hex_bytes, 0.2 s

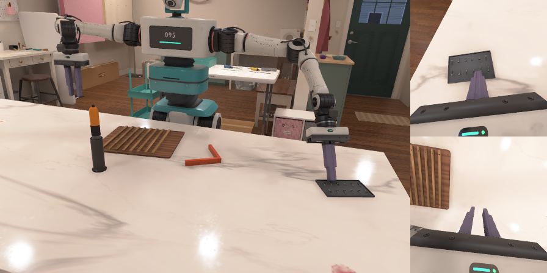R -538 327 1281, 0 100 0, -99 0 15, 25. L 430 476 882, 4 82 -57, -100 1 -6, 0. Base. Camera 495, 1 37 93, 100 -4 0

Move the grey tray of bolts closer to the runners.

800800800800800800CEE78584D7AE80B7CE809FFF800800800
